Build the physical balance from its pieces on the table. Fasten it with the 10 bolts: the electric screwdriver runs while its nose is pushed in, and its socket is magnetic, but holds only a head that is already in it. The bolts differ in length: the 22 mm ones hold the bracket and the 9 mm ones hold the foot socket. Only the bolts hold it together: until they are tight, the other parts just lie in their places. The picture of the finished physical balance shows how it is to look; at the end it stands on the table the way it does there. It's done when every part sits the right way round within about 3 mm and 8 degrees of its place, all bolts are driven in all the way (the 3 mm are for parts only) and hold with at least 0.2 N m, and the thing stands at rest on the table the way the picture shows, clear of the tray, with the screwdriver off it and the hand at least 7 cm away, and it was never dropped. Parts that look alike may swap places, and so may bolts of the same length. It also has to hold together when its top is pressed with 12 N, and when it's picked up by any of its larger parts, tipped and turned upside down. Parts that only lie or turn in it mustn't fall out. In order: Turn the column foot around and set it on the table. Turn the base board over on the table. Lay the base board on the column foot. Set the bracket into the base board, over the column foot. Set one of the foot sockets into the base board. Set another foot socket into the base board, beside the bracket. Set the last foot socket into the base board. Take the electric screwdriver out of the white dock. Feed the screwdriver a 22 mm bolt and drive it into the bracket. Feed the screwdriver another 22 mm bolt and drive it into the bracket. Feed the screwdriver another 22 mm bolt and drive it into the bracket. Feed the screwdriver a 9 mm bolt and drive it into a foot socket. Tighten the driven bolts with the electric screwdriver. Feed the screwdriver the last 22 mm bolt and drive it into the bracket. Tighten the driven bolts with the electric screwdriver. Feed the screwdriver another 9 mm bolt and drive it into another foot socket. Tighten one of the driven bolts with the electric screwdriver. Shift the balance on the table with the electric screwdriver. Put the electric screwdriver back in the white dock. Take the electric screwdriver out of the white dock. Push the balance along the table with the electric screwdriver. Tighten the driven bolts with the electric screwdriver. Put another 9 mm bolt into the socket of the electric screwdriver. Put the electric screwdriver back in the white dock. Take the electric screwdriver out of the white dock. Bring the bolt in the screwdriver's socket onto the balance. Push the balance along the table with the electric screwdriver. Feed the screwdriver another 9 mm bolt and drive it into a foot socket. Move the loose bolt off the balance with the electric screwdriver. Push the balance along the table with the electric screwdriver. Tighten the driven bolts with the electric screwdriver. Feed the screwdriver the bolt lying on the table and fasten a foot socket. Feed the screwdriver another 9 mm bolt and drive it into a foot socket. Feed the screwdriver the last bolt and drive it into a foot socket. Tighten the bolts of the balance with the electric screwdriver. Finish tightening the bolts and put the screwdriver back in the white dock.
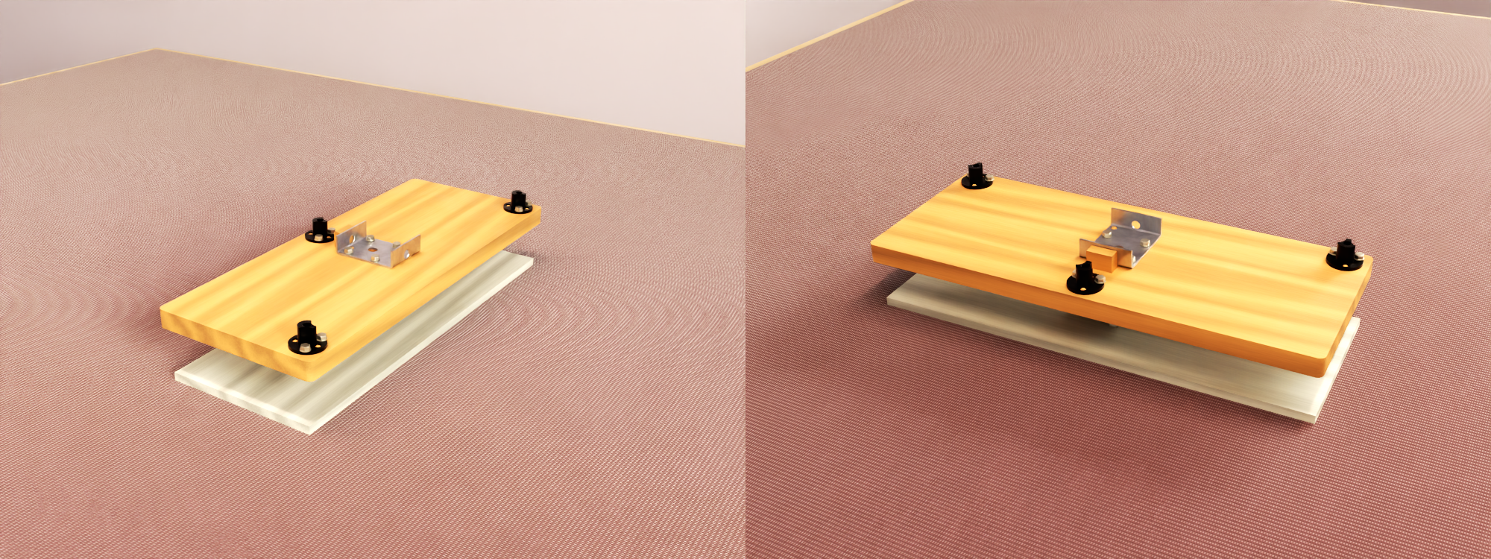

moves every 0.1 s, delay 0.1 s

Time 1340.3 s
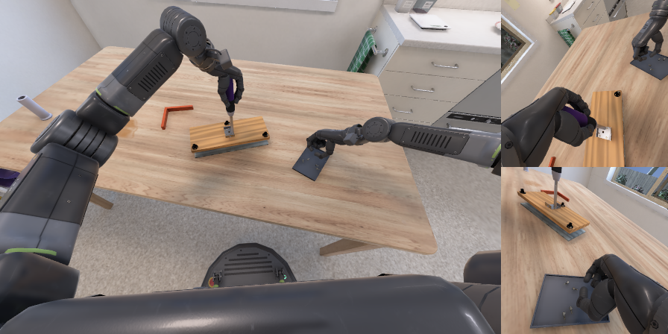C558 R558630351472595485446498584002t517535606i518559607m506543574r490540566l478539560e624550281 L482586371497600493433493426019t516471623i523439624m506433624r489457556l478458551e414564307 E497553

hold
hold
hold
hold
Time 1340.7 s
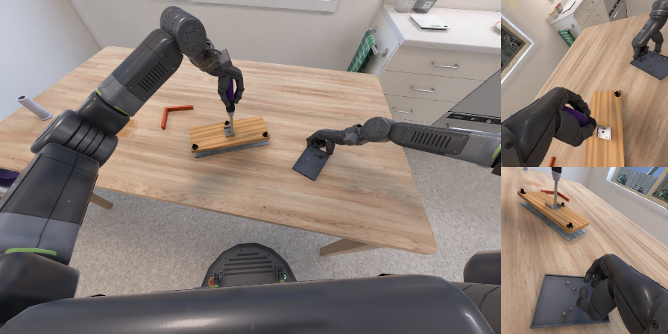C558 R558630351472595485446498584002t517535606i518559607m506543574r490540566l478539560e624550281 L482586371497600493433493426019t516471623i523439623m506433624r489457556l478458551e414564307 E497553

hold
hold
Lt497481494
L500497498
